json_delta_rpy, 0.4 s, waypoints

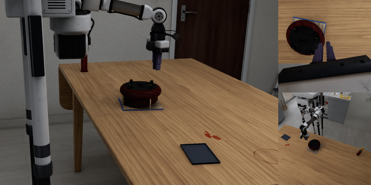R 654 246 960, 1 0 -100, 22 -98 0, 11. Base. Camera 25 -1292 1347, 32 90 -29, 94 -33 3

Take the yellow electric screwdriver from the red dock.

{"arm": {"position": {"x": -0.3, "y": 0.6, "z": 0.0}}, "base": {"forward": -2.4, "left": 35.4, "turn_left": -0.1}}
